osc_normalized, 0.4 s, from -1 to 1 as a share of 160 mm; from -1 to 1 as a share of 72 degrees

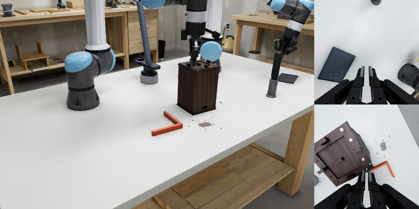R 433 -93 238, 0 0 -100, 79 -61 0, 6. L 425 565 147, -21 -22 -95, -63 -71 30, 10. Camera 1212 -871 544, -72 55 -42, 61 79 0

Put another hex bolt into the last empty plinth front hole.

[0.000, 0.000, 0.000, 0.000, 0.000, 0.000, 0.83, 0.166, 0.531, -0.215, 0.197, 0.037, 0.214, 0.77]
